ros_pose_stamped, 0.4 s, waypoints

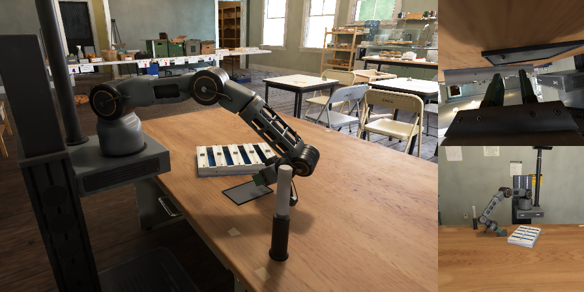R 416 -291 50, -13 79 -60, -99 -17 0, 30. Base. Camera -169 -914 514, 52 77 -38, 83 -56 -2
pose: {position: {x: 0.4156, y: -0.2909, z: 0.0504}, orientation: {x: -0.684, y: 0.578, z: 0.339, w: 0.288}}
gripper: {position: 0.0300}
base: {forward: 0.0000, left: 0.0000, turn_left: 0.000}

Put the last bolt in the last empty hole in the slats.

pose: {position: {x: 0.4113, y: -0.2918, z: 0.0533}, orientation: {x: -0.811, y: 0.377, z: 0.407, w: 0.186}}
base: {forward: 0.0002, left: 0.0000, turn_left: 0.000}
